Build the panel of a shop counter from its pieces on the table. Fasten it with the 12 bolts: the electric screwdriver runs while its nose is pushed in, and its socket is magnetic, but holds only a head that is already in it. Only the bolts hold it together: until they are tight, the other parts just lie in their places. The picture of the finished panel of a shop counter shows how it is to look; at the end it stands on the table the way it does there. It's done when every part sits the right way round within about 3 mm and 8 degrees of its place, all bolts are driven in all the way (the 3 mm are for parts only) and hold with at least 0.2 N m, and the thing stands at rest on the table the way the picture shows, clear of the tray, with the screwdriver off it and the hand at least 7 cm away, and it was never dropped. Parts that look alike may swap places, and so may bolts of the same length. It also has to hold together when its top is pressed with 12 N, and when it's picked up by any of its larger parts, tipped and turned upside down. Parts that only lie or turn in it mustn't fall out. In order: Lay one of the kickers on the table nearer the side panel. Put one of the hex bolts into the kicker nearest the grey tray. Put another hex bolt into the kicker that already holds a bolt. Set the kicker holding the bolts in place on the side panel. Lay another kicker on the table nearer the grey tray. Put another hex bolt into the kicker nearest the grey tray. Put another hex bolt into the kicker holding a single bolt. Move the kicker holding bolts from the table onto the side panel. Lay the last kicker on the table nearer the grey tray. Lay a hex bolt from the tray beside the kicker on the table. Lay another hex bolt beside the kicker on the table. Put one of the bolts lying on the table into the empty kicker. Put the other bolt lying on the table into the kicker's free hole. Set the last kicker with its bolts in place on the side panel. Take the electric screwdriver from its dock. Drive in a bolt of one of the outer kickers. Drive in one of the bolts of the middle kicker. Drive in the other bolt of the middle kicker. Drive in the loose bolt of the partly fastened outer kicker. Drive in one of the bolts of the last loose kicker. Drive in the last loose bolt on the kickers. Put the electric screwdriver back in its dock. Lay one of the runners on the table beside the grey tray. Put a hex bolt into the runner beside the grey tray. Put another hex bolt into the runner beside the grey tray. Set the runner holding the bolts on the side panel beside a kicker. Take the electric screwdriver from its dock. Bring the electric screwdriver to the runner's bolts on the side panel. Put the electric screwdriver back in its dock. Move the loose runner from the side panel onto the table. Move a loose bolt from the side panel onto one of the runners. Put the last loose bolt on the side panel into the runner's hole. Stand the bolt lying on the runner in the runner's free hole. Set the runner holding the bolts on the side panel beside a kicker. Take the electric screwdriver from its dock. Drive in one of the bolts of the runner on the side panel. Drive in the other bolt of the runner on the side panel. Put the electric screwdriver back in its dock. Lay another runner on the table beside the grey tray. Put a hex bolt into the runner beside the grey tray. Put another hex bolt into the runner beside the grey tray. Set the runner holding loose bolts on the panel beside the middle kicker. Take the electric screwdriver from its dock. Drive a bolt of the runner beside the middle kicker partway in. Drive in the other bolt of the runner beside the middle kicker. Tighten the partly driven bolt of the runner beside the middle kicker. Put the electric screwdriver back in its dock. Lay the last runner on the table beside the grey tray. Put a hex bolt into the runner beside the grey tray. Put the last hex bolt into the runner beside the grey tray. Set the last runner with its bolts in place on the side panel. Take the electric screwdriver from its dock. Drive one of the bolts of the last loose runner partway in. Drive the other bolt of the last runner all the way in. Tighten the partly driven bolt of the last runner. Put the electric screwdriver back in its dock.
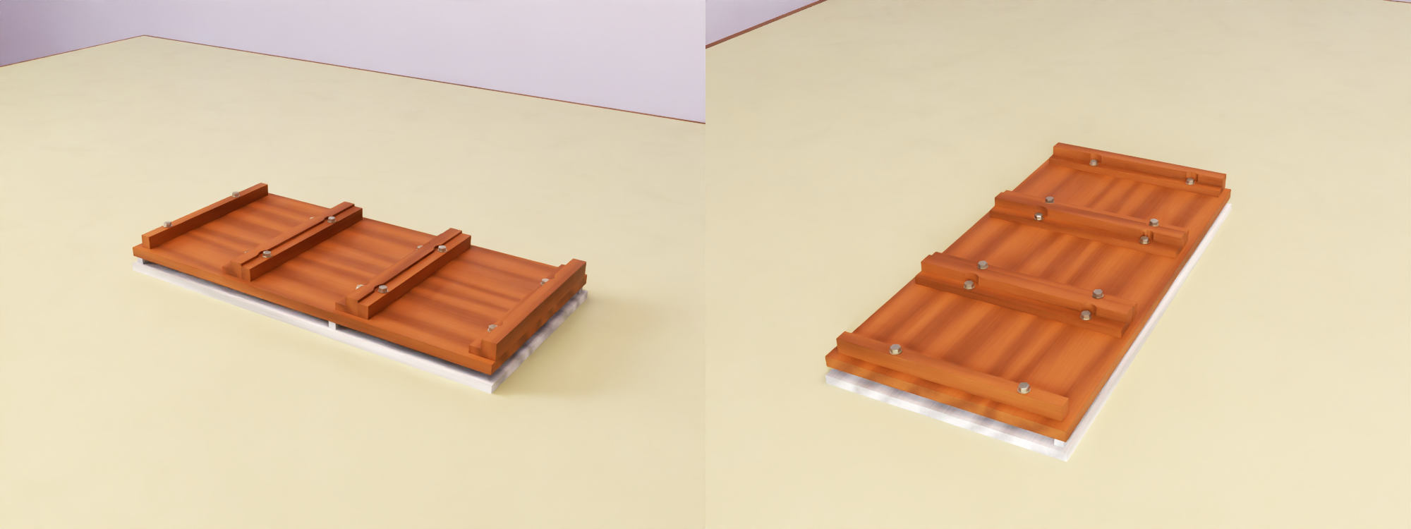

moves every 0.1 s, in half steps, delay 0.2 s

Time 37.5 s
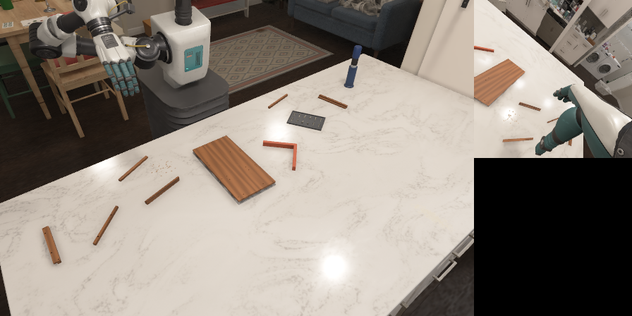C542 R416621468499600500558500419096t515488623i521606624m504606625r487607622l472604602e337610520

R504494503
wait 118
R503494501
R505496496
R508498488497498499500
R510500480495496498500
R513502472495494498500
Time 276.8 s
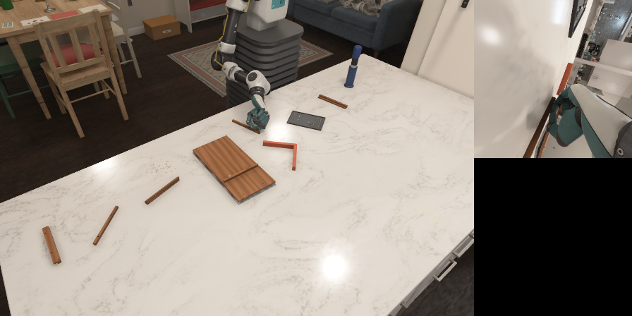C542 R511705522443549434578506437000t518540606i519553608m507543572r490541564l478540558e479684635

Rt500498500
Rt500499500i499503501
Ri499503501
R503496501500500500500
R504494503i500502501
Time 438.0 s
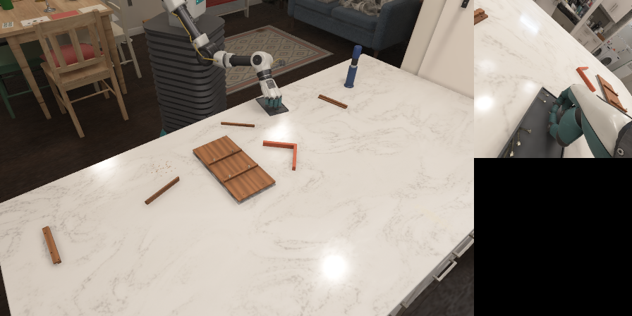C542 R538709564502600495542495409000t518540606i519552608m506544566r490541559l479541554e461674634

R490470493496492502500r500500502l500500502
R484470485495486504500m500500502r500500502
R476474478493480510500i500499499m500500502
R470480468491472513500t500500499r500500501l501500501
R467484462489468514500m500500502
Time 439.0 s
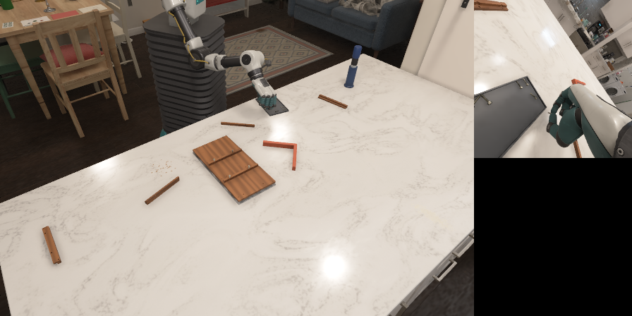C542 R525701550490598480574494433000t517539606i519553608m506543571r490540563l479540557e450674622

R461486463487462515500m500500501
R463490462487464515500r500500501
R464490460487464515500
R464490461487464515500i500499500
R465488463489466514500
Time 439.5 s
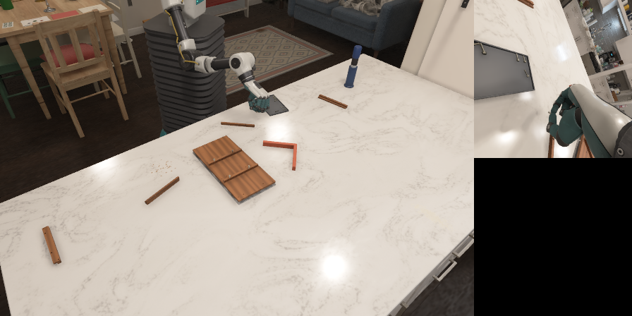C542 R515699538486592465592500462000t518539607i519553608m506543572r490540564l479539558e441673613

R467488467490470511500
R471490471492474511500
R480492481494482507500
R489494492495490504500
R496496497
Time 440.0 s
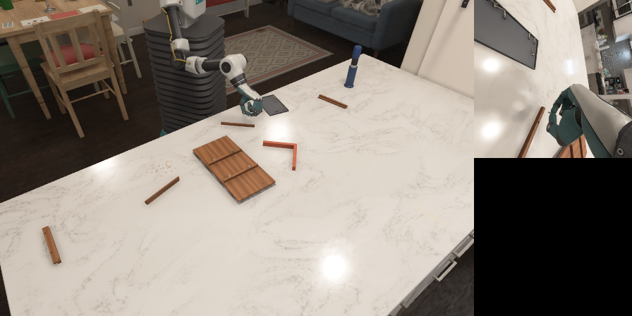C542 R509697531486588455598506482000t518539607i519553608m506543572r490540564l479539558e434669606

hold
hold
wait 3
Rt500501499
hold
hold
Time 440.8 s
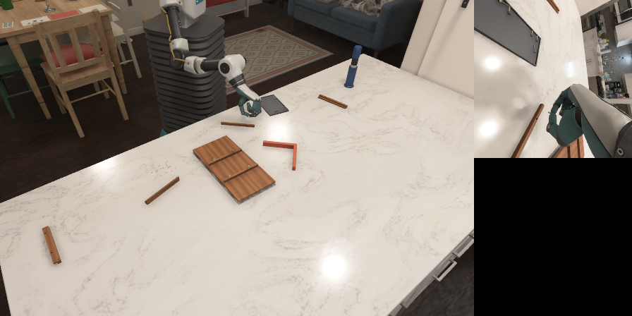C542 R509697530486588454598506483000t518539607i519553608m506543572r490540564l479539558e433669606

hold
hold
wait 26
R499498503496500502500
R499500503492500502500
R500504504482498504500
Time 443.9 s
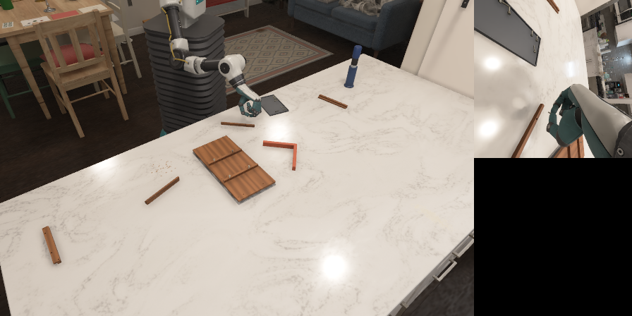C542 R509697530486587454598507483000t517539606i519553608m506543572r490540564l479539558e433669606

R502506504473498504500
R504512503467498504500
R504514500463498506500
R505516502460496508500
R505514502459496506500
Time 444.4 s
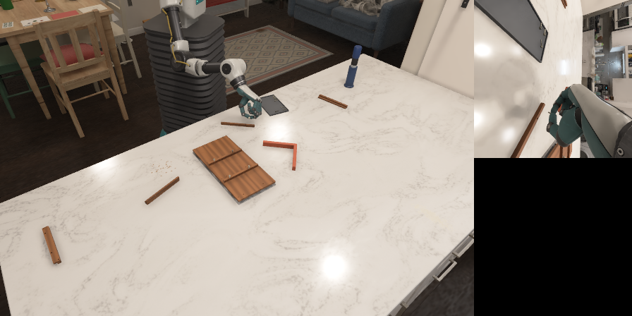C542 R509700529484575436598506483000t517539606i519553608m506543572r490540564l479539558e433674613

R504510503462496504500
R503508501467498504500
R503506501476498505500
R503504501486498502500
hold
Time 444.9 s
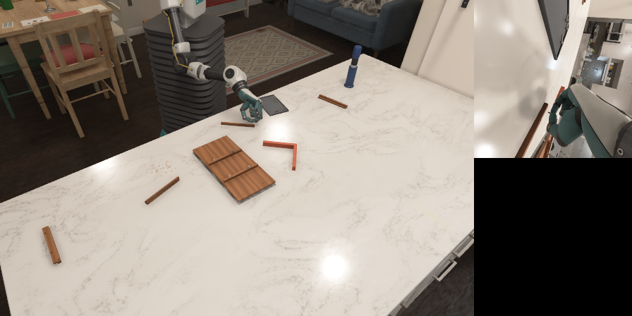C542 R511703528483551416599506484000t517540606i519553608m506543572r490540564l479539558e434679621

R499498503496500500500
hold
hold
R498494501
hold
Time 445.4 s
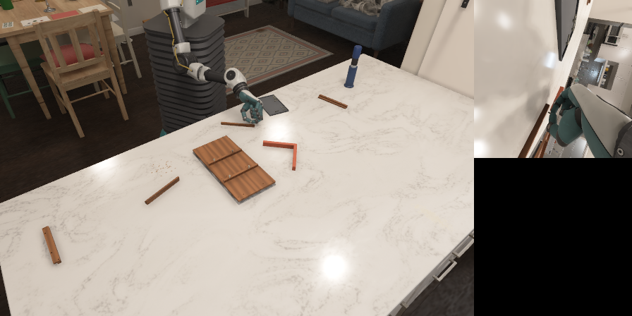C542 R511703528483549415599506484000t517540606i519553608m506543572r490540564l479539558e433680622

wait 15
R499498503
R500500504
R500502504
R500500504
R497500504
hold
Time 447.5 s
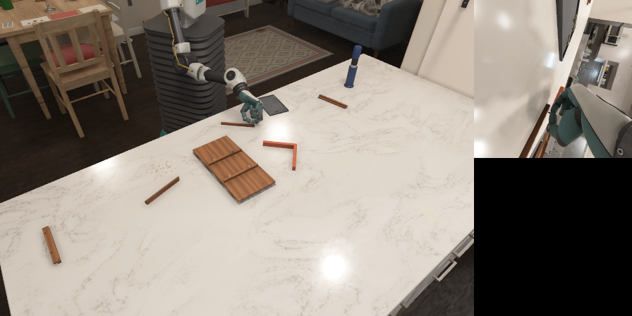C542 R511704528483549415599506484000t518540606i519553608m506543572r490540564l479539558e433680622

R498498501
R501496497
R500496496
hold
R498498501
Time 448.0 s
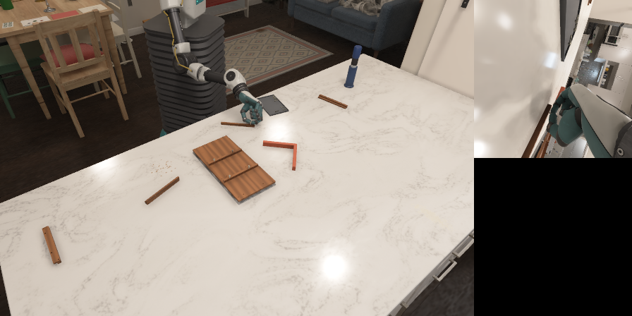C542 R511704528483549415599506484000t517539606i519553608m506543572r490540564l479539558e434680621

R498498505
hold
R498498505
R499498503
R499500503
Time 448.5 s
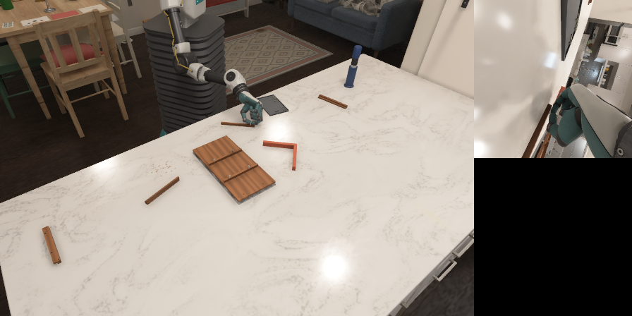C542 R510704528483549415599506484000t517539606i519553608m506543572r490540564l479539558e433680622

hold
hold
hold
hold
hold
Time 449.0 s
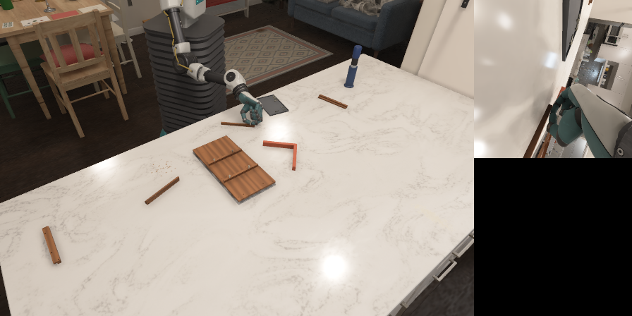C542 R510705528483549415599506484000t517539606i519553608m506543572r490540564l479539558e433680622

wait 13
R501494502
R501490502502500499500
R503484505504502498500
R507478510504508494500
R513474518508514489500
R520476524513518485500
R524478528518522481500
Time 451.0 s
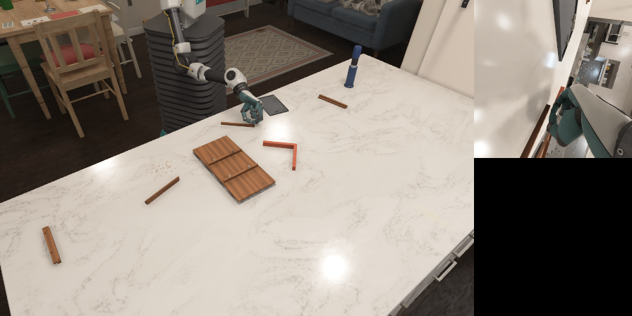C542 R512702530481553417598503480000t517539606i519553608m506543572r490540564l479539558e435680622

R525484530519524480500
R524488533519526478500
R522490534519528478500
R522492534519528480500
R523492531519526480500
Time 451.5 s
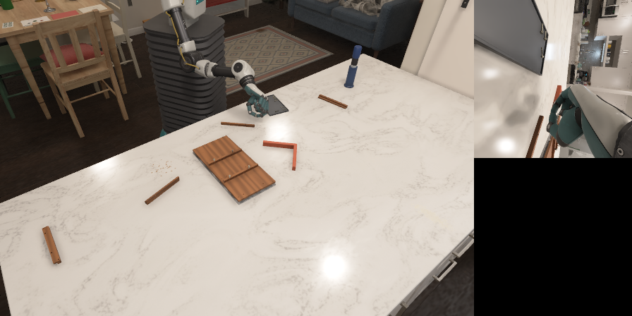C542 R517700537477567430592492462000t517539606i519553608m506543572r490540564l479539558e444679626

R523496531519526478500
R523496531519526478500
R523496531519526480500
R522496529521526479500
R521500530521526479500
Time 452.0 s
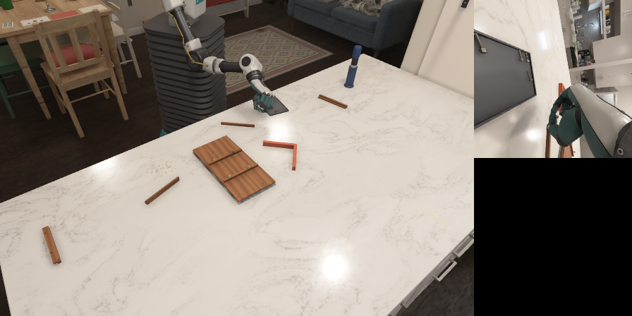C542 R523700545476583450577485438000t517539606i519553608m506543572r490540564l479539558e452677629

R521498530519528478500
R521498530519528480500
R520496528519528480500
R520498528519526480500
R523500531519526478500
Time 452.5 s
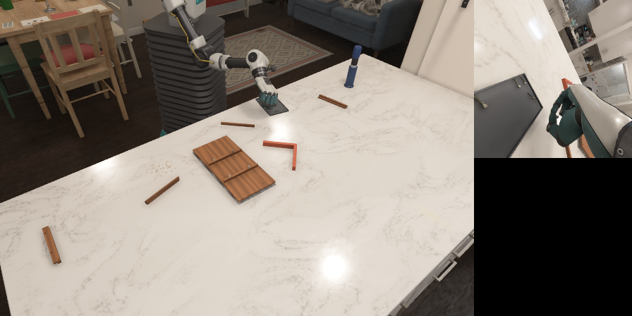C542 R528701552482593468560485421000t517539606i519553608m506543572r490540564l479539558e458675631

R523502531519528478500
R522504529518528481500
R520506528518526483500
R518508525517522483500
R511510519512518488500
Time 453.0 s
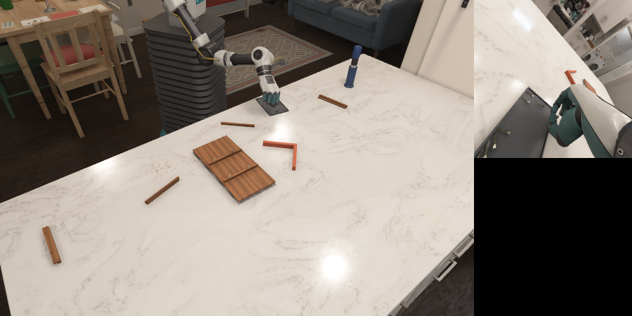C542 R534703560494599487537490408000t517539606i519553608m506543572r490540564l479539558e463673634

R508512512507512492500
R503512507505506496500
R502512504
R500510504
R499508503
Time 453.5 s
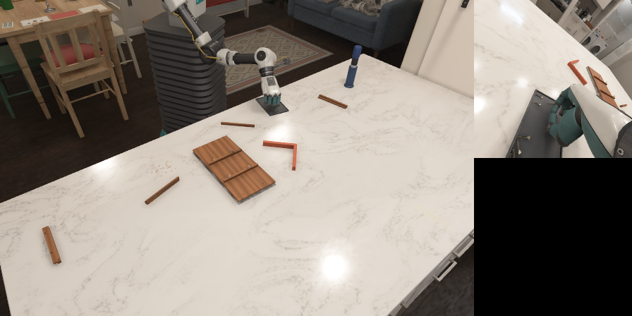C542 R537707564501600496526495404000t517539606i519553608m506543572r490540564l479539558e464672635

R497504504
R498500501
hold
R499498503
hold
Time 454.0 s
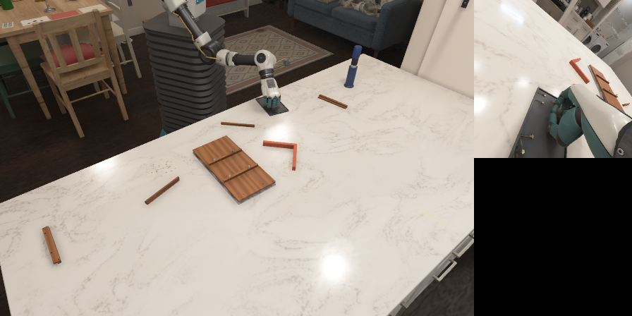C542 R537709564501600496526496404000t517540606i519553608m506543572r490540564l479539558e464672635

hold
R499496503
hold
hold
hold
hold
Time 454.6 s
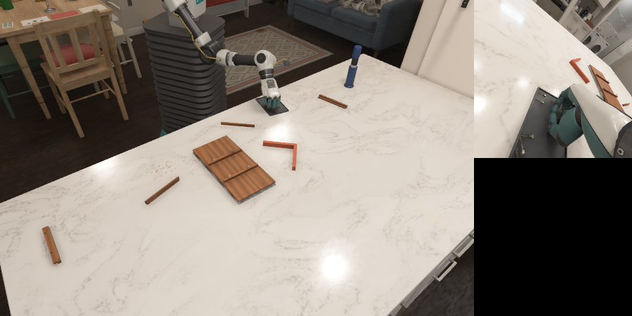C542 R537709564501600496526495404000t517540606i519553608m506543572r490540564l479539558e464672635

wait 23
Rt500500501
Rt500500501
Rt500499500i500501500
Rt500497499i500503500
Rt500495499i499505500
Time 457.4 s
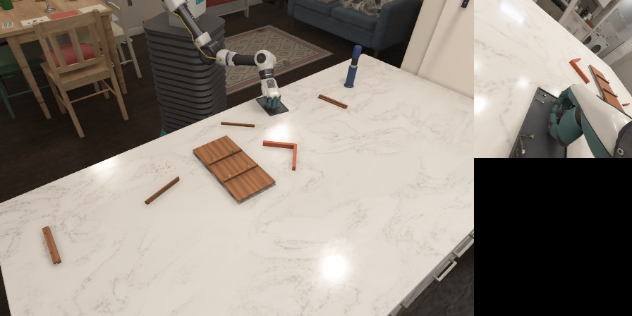C542 R537709564501600495526495404000t517539607i519553608m506543572r490540564l479539558e464672635

Rt500497500i499505500m500500501r500500501l500500501
hold
Rm500500501l500500501
Rm500500501r500500501l500500501
R499492503
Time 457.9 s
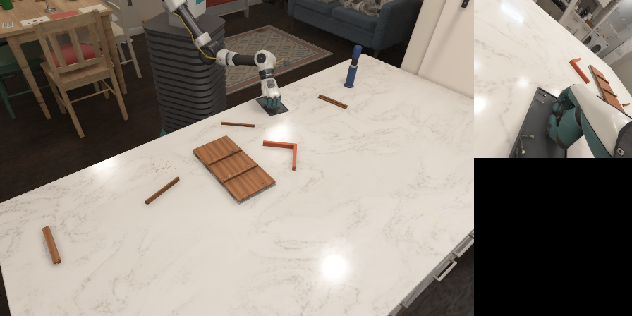C542 R537709564501600496526495404001t517535606i518558608m506543573r490540565l479539559e464673635

R496486502
R496478502
R494474501500496500500
R487472500502490499500
R477474498503486501500
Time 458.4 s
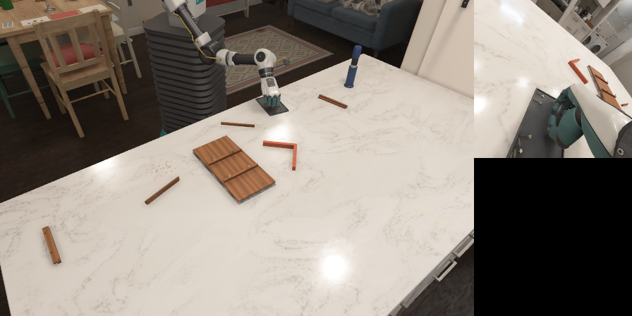C542 R537706564501600495527495404001t517535606i518559608m506543574r490540566l479539560e464673635

R471478496505482502500
R473480495505480502500
R479488497505484502500
R486492498503488501500
R493494499
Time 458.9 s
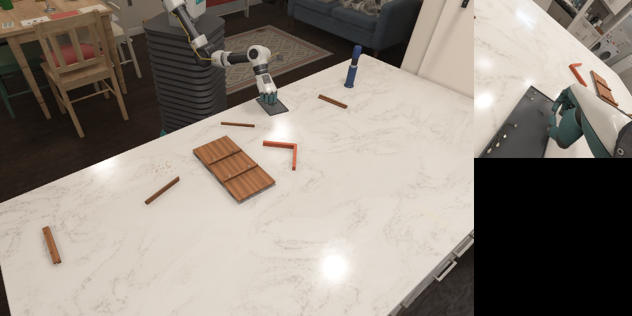C542 R531702562500600499540499408001t517535606i518559608m506543574r490540566l479539560e457675631

R496494502
hold
hold
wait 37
R504500503497504499500
R509504505495508498500
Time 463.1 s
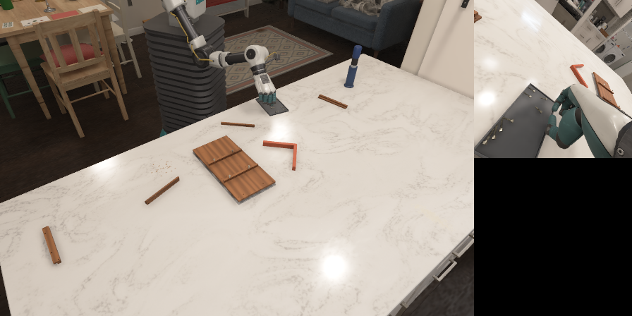C542 R530701562500600500542500409001t517535606i518559608m506543574r490540566l479539560e456675630

R517512508490514498500
R524516509487518495500
R524522509487518495500
R519522507487514495500
R509518505492510497500
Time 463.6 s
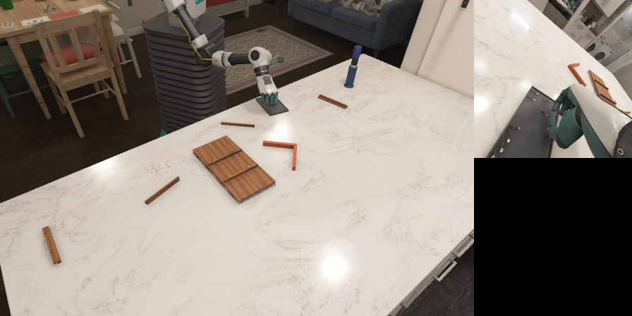C542 R535705563502600492532492406001t517535606i518559608m506543574r490540566l479539560e460675635

R502512504
R498504501
hold
R498498501
Rt500504500i501495500
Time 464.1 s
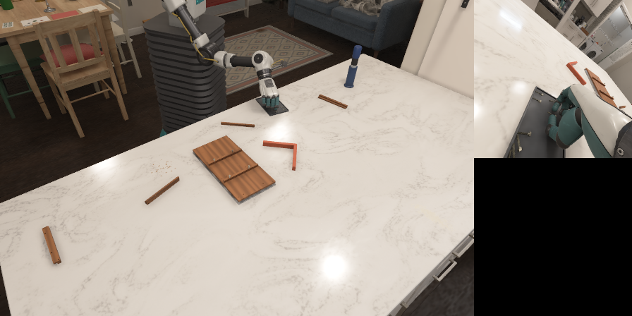C542 R536709563503599489527488405001t517535606i518559608m506543574r490540566l479539560e461675637

hold
Ri501495500
Rt500503500i500496499
hold
Rt500498500i500499500
Rt501501498i501497498m500500499r500500499l500500499
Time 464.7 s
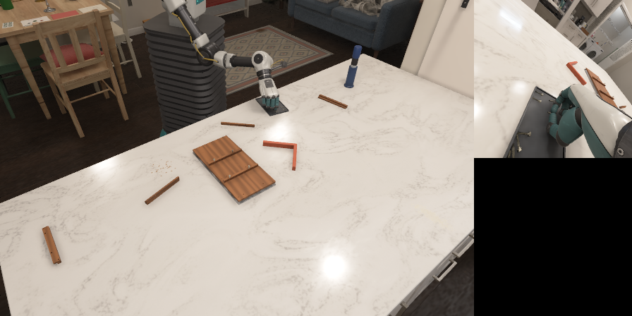C542 R536709563503599489528488405000t517540606i519553608m506543574r490540566l479539560e461675636

Rm500500497r500500497l501500497
Ri500497498
Rm500500497r500500497l501500497
Rm500500497r500500497
Rm500500497l500501498
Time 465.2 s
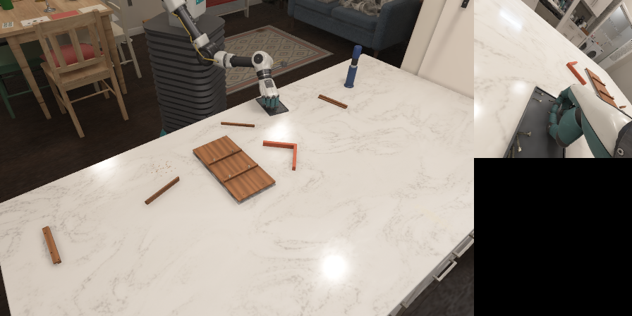C542 R536709563503599489527488405000t518539605i519552607m507543571r491540563l479539557e461675636

Rm500500497r499501498
Rl500501499
Rr500501499l500501499
Rr500501499
Rm500501499
hold
Rt500502500
hold
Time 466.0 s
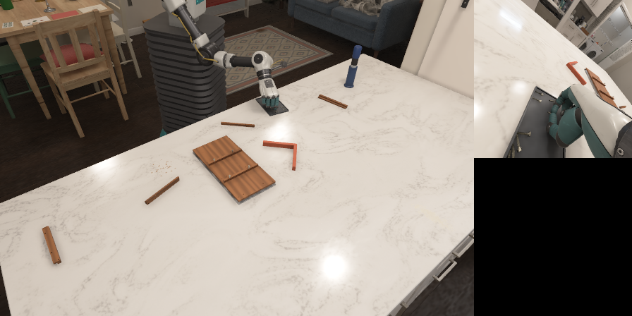C542 R536709563503599489528488405000t518539605i519552607m507544566r490541559l479541554e461675636

R499494503t499501500i500498499m500500501
R499492503m500499502r500500501l500499501
R499484503500498500500i500499499
R498478501498496501500m500499502r500500502l500499502
R493472494497492504500m500500502
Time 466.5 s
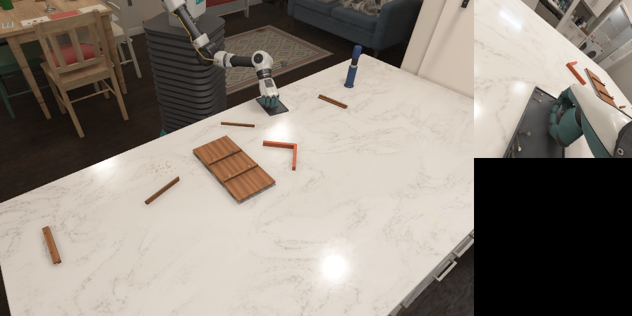C542 R536708563503599489528488405000t517539606i519552608m507544568r490541560l478540554e461675636

R485472487496486506500m500500503r500500502l501500502
R478474477493478510500t501500500
R473480471493470514500
R470486463492466517500i500499500r500499501l500500501
R466488461492464517500t499500500m499500501
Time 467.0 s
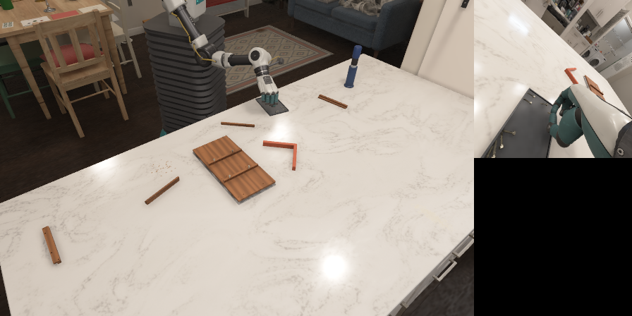C542 R532703559498599485542487410000t518539606i519552608m507543571r490541563l479540557e457676633

R466490461492464515500
R469488462492464515500
R469490462490462516500
R469490462490462516500
R466492461490462516500t501500500r500500501
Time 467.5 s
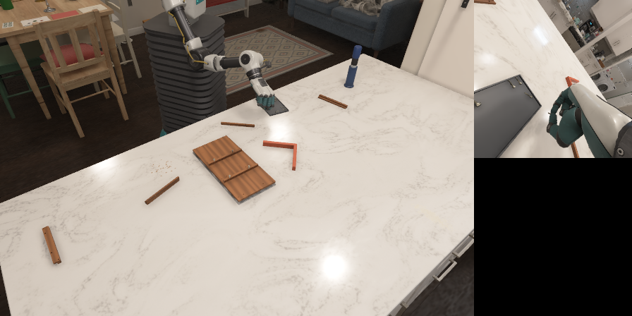C542 R524701548491597476569489429000t517539606i519552608m506543571r490540563l479540557e449675623

R465492463492464517500
R466492465492464517500
R469492466492464515500
R468490464490462516500
R469490466492464517500
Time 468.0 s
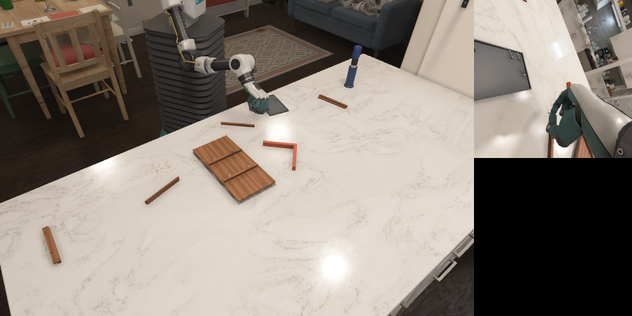C542 R515700537486592464591497458000t518539606i519552608m506543571r490540564l479540558e441673613

R472488469492466515500
R477490473492470512500
R480492481493478510500
R485494487496486506500
R493496494499492503500
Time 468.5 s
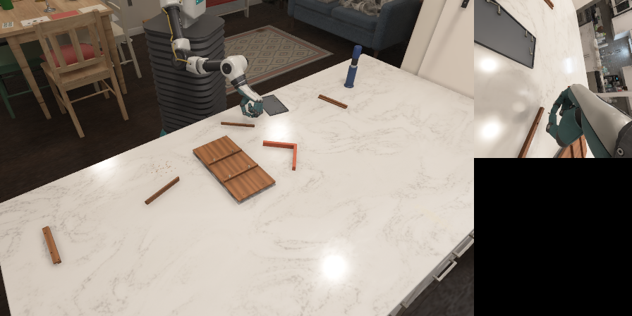C542 R510698529486588455598505480000t518539606i519552608m506543571r490540564l479540558e435669606

hold
hold
hold
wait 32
R499496503496500502500
R499498503490500502500
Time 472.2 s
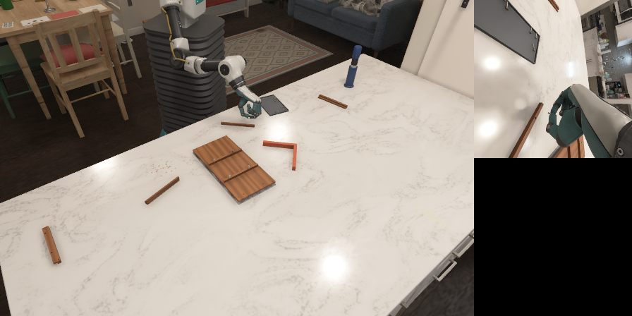C542 R509698528487588454598506484000t518539606i519552608m506543571r490540564l479540558e434668605

R502502504484498503500
R503506505475498503500
R503510505467498504500
R503514507461498507500
R505512506460498508500
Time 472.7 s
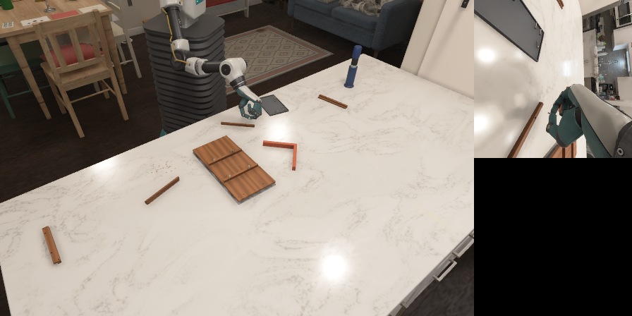C542 R509700528485579441598506484000t518539606i519552608m506543571r490540564l479540558e434672610

R507514506460498508500
R506512504463498506500
R504510505467496504500
R502506504475496503500
R500504504483498501500
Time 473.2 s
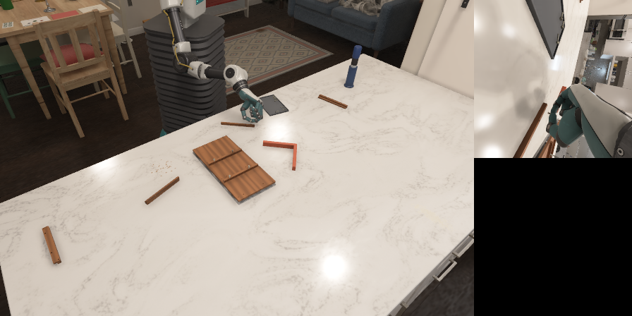C542 R511703528483554418598506484000t518539606i519552608m506543571r490540564l479540558e434678619

hold
hold
hold
hold
hold
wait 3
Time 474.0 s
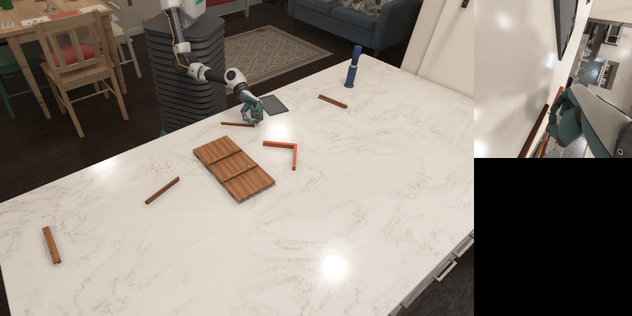C542 R511703528483550415599506484000t518539606i519552608m506543571r490540564l479540558e434679621

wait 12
R499498503
R500500504
R500502504
R500500504
hold
R499498503
R500498500
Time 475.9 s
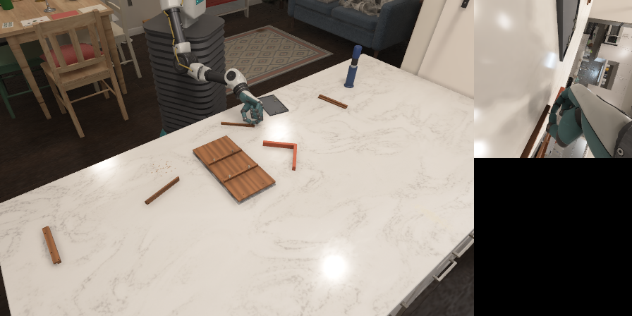C542 R511704528483550415599506484000t518539606i519552608m506543571r490540564l479540558e434680622

R499496498
R499496498
hold
hold
R498496505
